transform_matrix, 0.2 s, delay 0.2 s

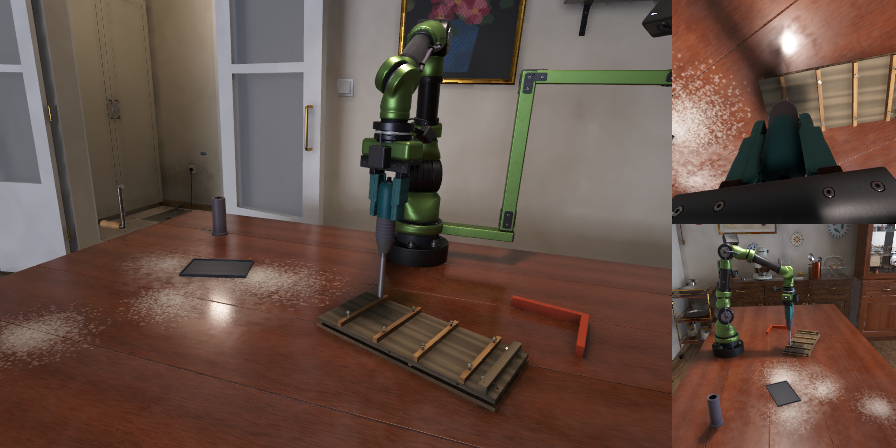R 337 -15 199, 1 -1 -100, 38 93 -1, 34. Camera 1030 119 371, -91 -30 -27, -32 95 3
matrix: -0.927 0.376 0.010 0.337 0.375 0.927 -0.013 -0.015 -0.014 -0.009 -1.000 0.199; gripper: 0.034

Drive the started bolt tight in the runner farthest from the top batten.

matrix: -0.926 0.376 0.016 0.337 0.376 0.927 -0.014 -0.015 -0.020 -0.007 -1.000 0.193; gripper: 0.024
